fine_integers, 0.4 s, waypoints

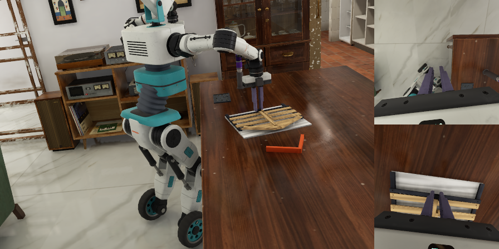R 257 -475 39, 0 0 -100, 86 -52 0, 17. L 377 241 265, 0 0 -100, 81 -58 0, 20. Base. Camera -1053 -1538 663, 58 72 -37, 74 -66 -13
25664,-47507,3859,27352,15425,-2,1668,37667,24071,26520,-27907,-14365,-10,1968,0,0,0

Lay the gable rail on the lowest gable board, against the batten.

25624,-47502,3684,27351,15425,-9,20,37667,24073,26519,-27907,-14364,-10,1968,-1,1,3
